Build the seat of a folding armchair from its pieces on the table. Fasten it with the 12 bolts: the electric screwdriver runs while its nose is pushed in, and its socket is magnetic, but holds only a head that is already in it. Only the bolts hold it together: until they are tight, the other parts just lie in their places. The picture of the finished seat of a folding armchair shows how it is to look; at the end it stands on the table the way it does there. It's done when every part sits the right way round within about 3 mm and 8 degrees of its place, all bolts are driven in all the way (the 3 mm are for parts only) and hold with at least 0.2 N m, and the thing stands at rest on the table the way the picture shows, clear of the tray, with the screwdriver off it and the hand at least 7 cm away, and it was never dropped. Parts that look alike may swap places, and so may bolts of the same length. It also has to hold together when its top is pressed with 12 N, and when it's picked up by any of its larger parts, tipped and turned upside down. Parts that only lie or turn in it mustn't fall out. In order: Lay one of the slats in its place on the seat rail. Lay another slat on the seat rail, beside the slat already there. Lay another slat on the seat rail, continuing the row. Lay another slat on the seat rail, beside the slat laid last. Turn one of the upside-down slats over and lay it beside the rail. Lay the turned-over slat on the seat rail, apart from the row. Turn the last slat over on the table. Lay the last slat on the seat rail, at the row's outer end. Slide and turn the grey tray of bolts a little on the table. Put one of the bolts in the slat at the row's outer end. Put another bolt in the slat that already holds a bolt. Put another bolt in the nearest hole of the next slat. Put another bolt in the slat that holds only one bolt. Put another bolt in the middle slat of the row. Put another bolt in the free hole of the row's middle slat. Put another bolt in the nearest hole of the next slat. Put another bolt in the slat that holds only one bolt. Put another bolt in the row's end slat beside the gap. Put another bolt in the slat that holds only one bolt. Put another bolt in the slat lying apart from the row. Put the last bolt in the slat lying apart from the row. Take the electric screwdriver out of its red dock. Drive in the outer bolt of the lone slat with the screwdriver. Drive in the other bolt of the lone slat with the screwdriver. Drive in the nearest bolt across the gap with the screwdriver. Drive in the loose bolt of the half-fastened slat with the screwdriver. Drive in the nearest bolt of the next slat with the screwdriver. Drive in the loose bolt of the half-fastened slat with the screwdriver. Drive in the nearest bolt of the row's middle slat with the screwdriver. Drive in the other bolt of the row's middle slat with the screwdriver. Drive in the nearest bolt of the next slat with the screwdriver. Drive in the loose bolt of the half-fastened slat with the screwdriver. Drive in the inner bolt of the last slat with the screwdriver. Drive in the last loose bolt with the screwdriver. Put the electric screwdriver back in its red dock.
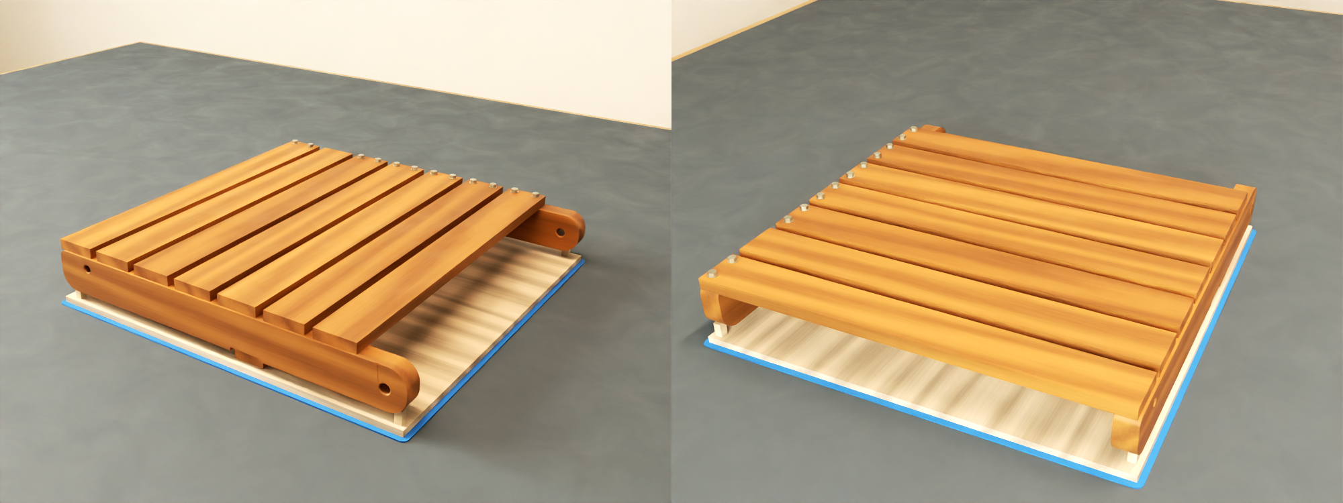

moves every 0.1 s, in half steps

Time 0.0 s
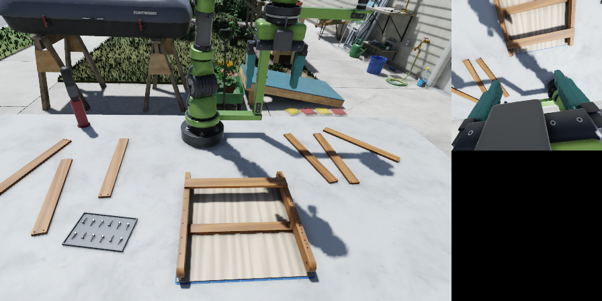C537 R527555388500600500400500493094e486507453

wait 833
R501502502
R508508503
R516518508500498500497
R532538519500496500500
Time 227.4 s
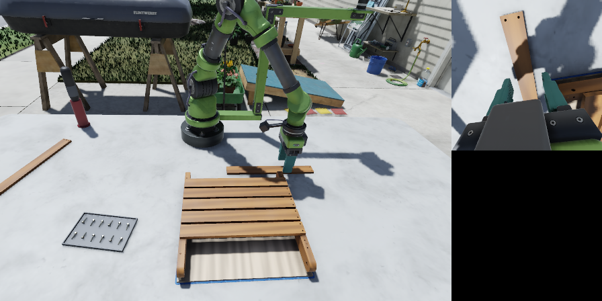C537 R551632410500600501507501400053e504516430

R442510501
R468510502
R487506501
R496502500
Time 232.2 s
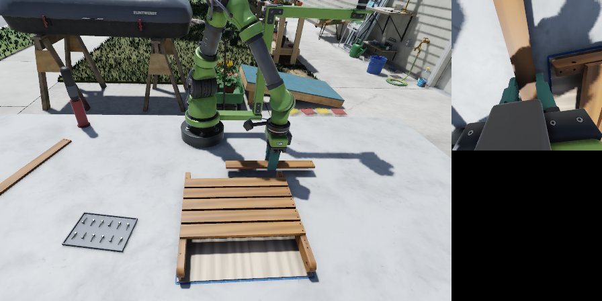C537 R541628408501600500506500400032e498513433

R462422471496500500500
R445428462494500500500
R432444457492500501500
R422466453489500500500
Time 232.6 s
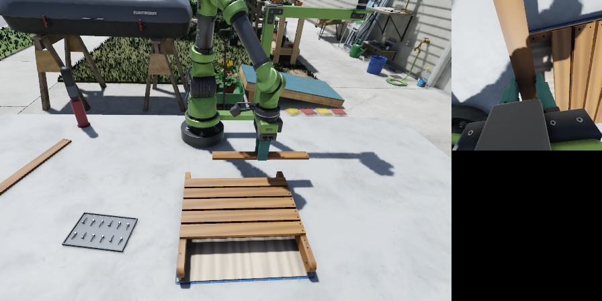C537 R529615400501600495506494400032e488508446

R415488451487500499500
R418512454487500501500
R434534467492500501500
R455544480
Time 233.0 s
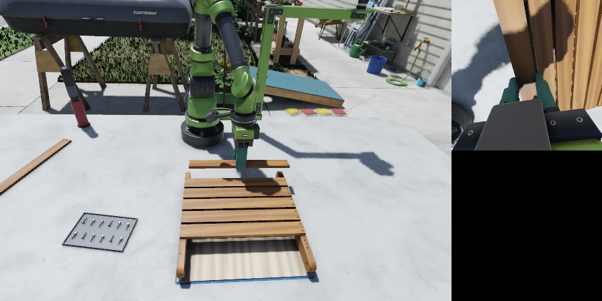C537 R513619392501599488506488401032e485507449

R478538490498500501500
R492526497498500501500
hold
hold
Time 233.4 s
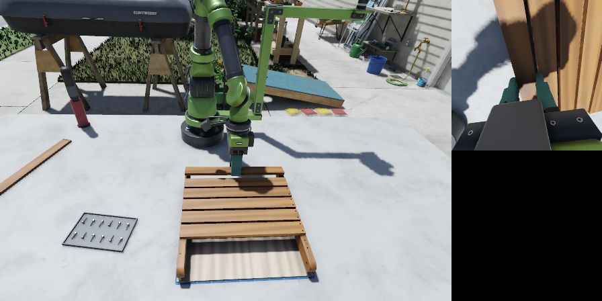C537 R511623391501599487506487401032e485508444

hold
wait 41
R502504499
R502510499
R502510499
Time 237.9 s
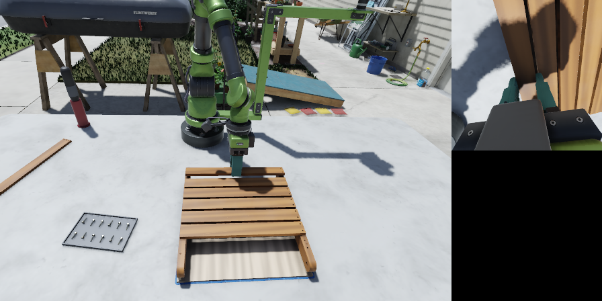C537 R511624391501599487506487401032e486508443

R500508500
R500504500
R500502500
hold
hold
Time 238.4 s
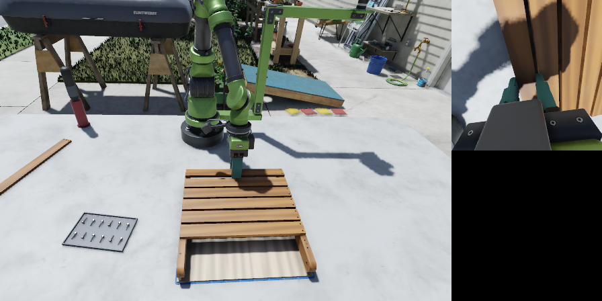C537 R511625391501599487506487401032e486509442

hold
hold
hold
hold
hold
R500500500500500500514
R500500500500500500506
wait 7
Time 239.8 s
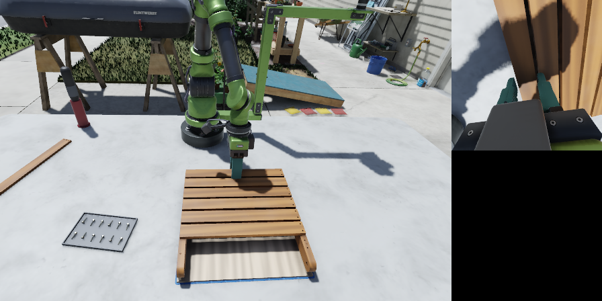C537 R511625391501599487506487401038e486509442

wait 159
R500492500
R498482501500502500500
R488478498500514500500
R472480496500530500500
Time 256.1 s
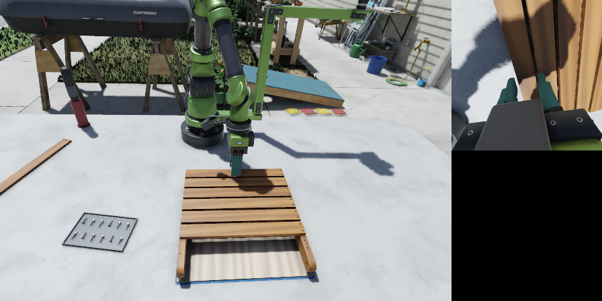C537 R510622391501599487502487401038e485508445

R456484493502544499500
R447490492502552499500
R443494494502556499500
R441496494502556499505
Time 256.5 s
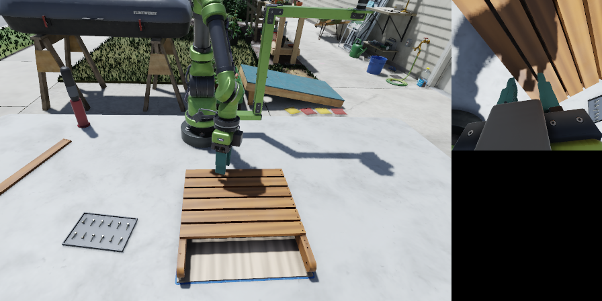C537 R500620389497599488467488406038e484507448

R441498494502556499500
R439498495500556500503
R440498497501556502500
R441496499502556499500
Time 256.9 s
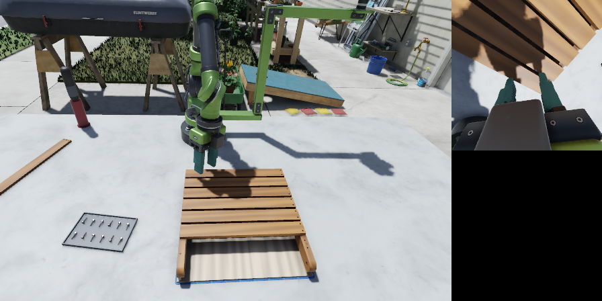C537 R487619388493599491431489428041e482507448

R441496499502556499500
R440498501502556499500
R440500501500556500500
R438500502500556500500
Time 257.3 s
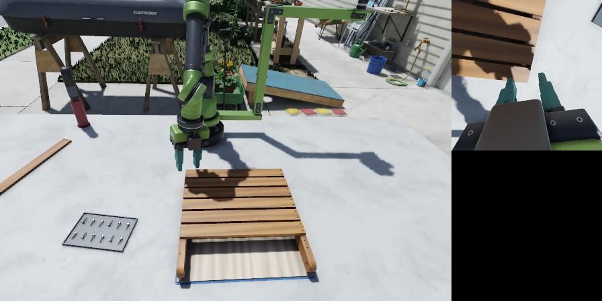C537 R474619388491600496408490462041e481508447

R438500502502556499505
R437498505501556497503
R435498506499556498500
R433500506500556500504
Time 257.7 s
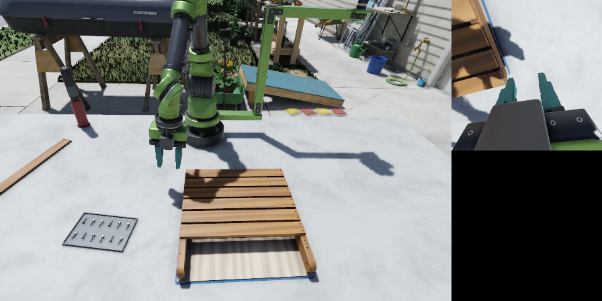C537 R461618389492600500400492503041e478508445

R434502508500556500500
R435504510500556500500
R437504511500556500500
R437504511499556498500
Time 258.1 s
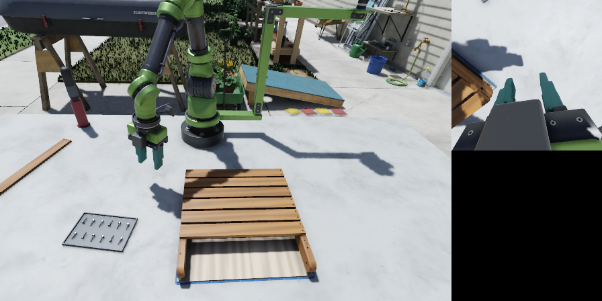C537 R447619391493600503410492544045e475509441

R436504514499556498500
R437502516500556500503
R436502518500556500500
R432504520498556501500
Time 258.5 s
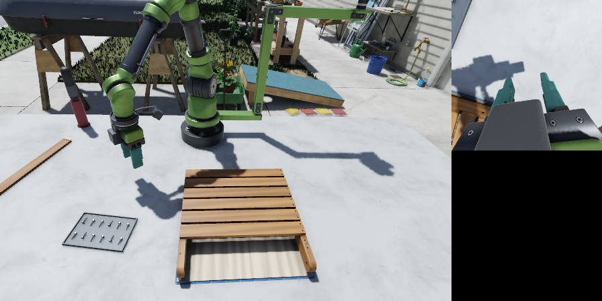C537 R433620394496600505436493577048e471511437

R431506522498556501500
R434506523497556499500
R434504523497556499500
R435504525498556501505
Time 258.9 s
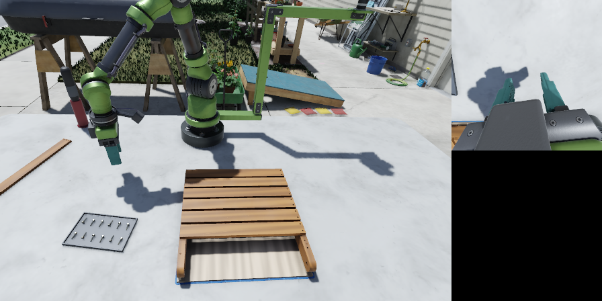C537 R419621399499600505473495596048e466513433

R435504527500556500500
R435504527500556500500
R434504528498556501500
R436504529498556501505
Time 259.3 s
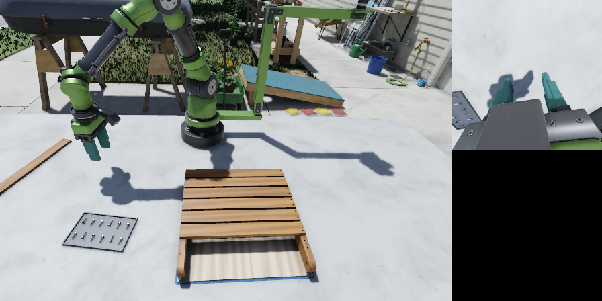C537 R405622405501600504515496599053e459516429

R437506531498556501497
R438508533499556503500
R439506536499556503500
R442506537498556501500
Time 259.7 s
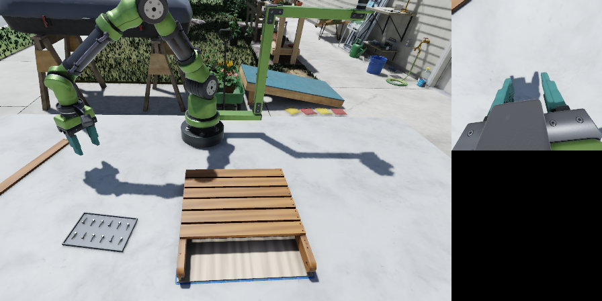C537 R391623412502600503555497584050e452521426

R440506538498556501500
R440508538499556503500
R441510540499556503500
R444510543499556503500
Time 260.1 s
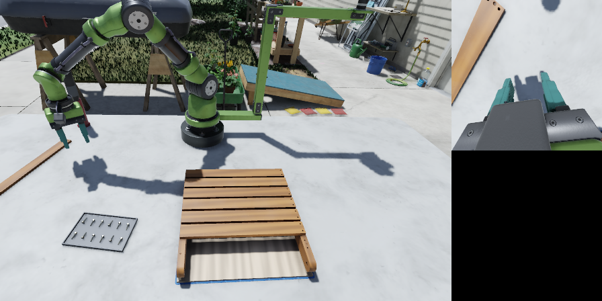C537 R378625421502600501584498554050e443526424

R444510547499556503500
R442512548501556502500
R444512547501556502500
R448514548499556503500
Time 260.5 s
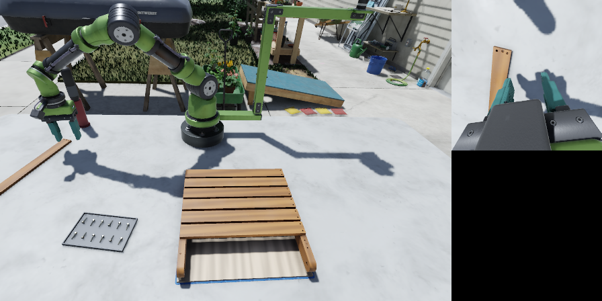C537 R366627431501600500599499515050e434534424

R452520546499552503500
R456524545501548502500e463548494
R468524533501536502500
R482522519501522502500
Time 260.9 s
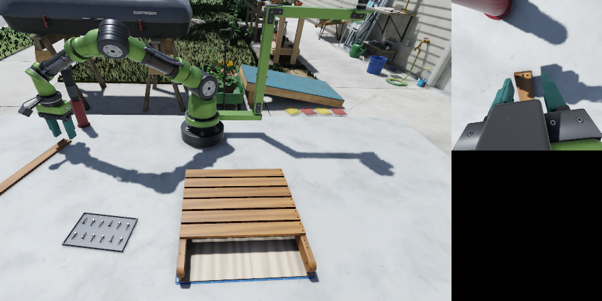C537 R357632440501600500598499480050e426543424

R490514508
R497506503
hold
hold
hold
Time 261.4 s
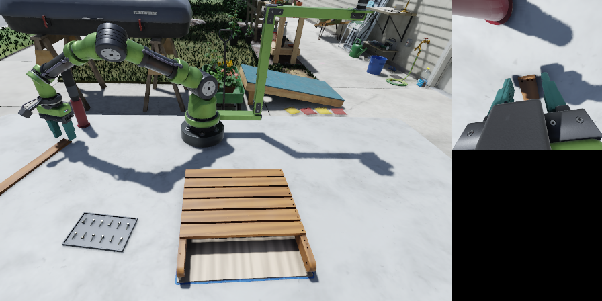C537 R356634441500600500597500477050e425544424

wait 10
R500502500500500500497
R500508500500500500496e497510493
R498516501500500500509
R499520498
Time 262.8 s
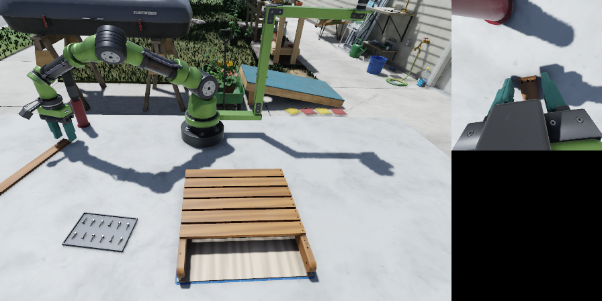C537 R356635441500600500597500477050e425546423

R499520498
R500512500500500500497
R500504500500500500497
hold
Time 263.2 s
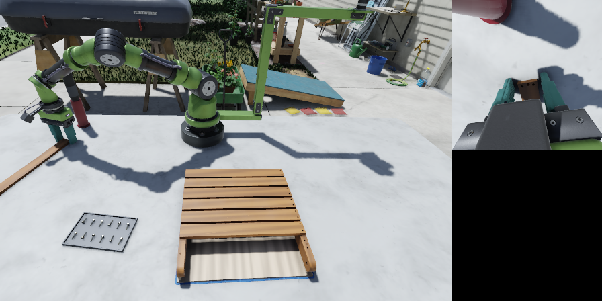C537 R356638441500600500597500477043e424547423

R500500500500500500497
hold
hold
R500500500500500500509
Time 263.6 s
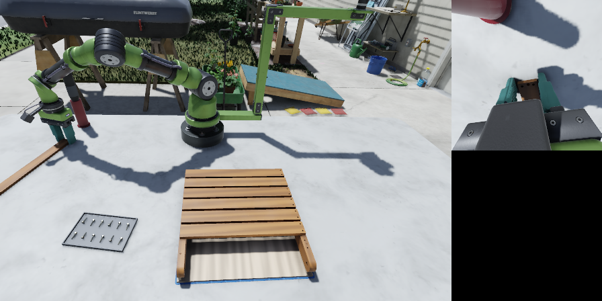C537 R356638441500600500597500477040e424547423

R500500500500500500497
hold
hold
hold
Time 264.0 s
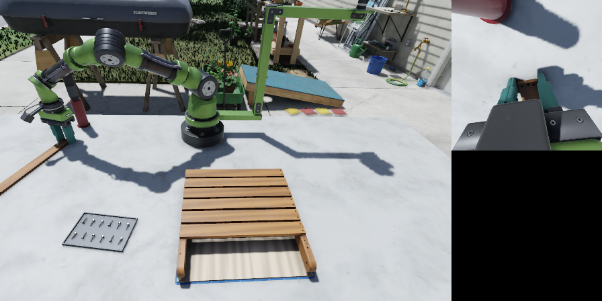C537 R356638441500600500597500477037e424547423

R500500500500500500497
hold
R500500500500500500497
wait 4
R500500500500500500496
R500500500500500500509
hold
R500496500
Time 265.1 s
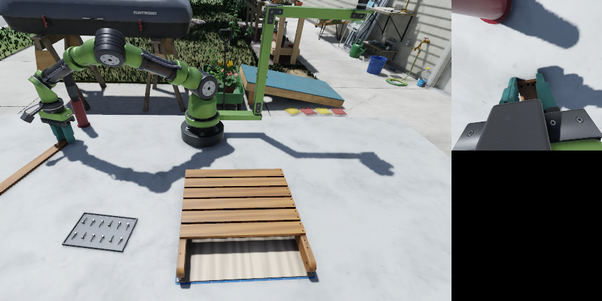C537 R356638441500600500597500477033e424547423

R502486499
R502470499500502500500
R503448497
R508428492498504501500
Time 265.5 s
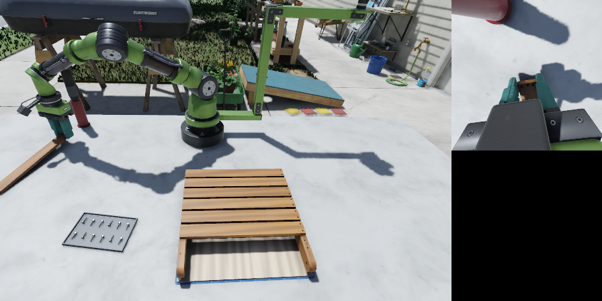C537 R357630440500600500597500476033e426544423

R514414488498508501500
R519412483500510500500
R524412479502512499500
R527414478499512498500
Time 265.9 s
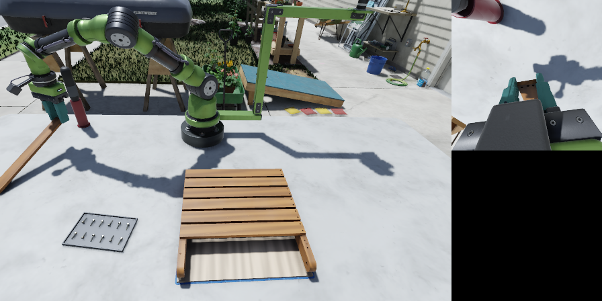C537 R361611436499600500595501468033e434535423

R530414479499514498500
R530416479500516500500e542470496
R532416478500518500500
R532418478499518498500
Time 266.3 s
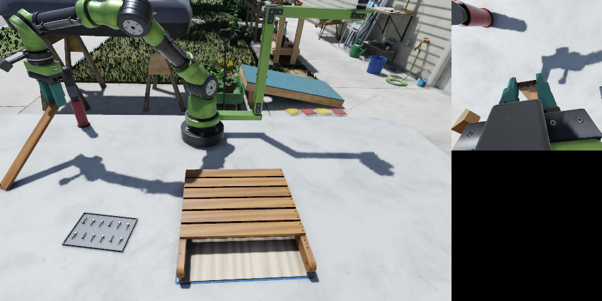C537 R368593432499600500590500457033e444527422

R528416479499518498500
R526414480500518500500
R525410483500516500500
R520412485500512500500
